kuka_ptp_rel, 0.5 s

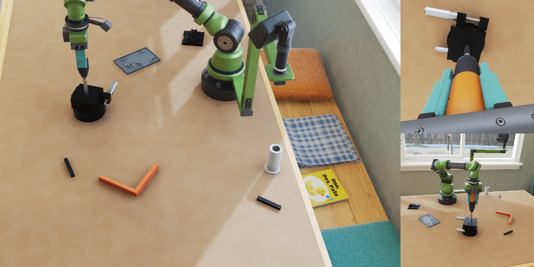R joints 27 55 84 70 -96 119 2, 482 98 224, 0 0 -100, 0 100 0, 36. Camera 364 1585 1354, -13 -70 -70, -99 14 4

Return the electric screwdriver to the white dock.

PTP_REL {A1 -8.71, A2 -3.87, A3 -0.72, A4 -6.98, A5 -0.05, A6 7.47, A7 -2.94}
GRIP(25.8)
